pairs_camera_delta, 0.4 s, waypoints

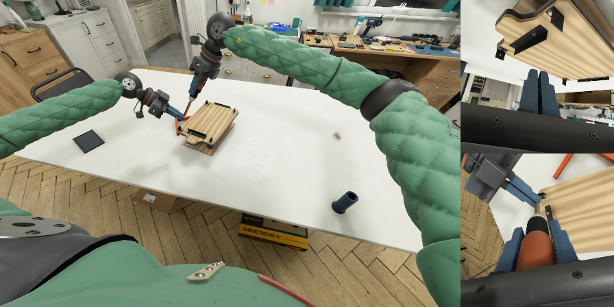R -130 -237 621, -50 60 63, 41 -47 78, 34. L -208 -156 703, 71 39 58, -10 -76 64, 2. Camera 606, 0 -65 -76

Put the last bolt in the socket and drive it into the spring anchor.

R: position x=+0 y=+0 z=+2 rotation rx=-0.1 ry=-0.2 rz=+0.1 grip=-34 | L: position x=+1 y=-1 z=-1 rotation rx=+0.0 ry=+0.2 rz=-0.1 grip=-2
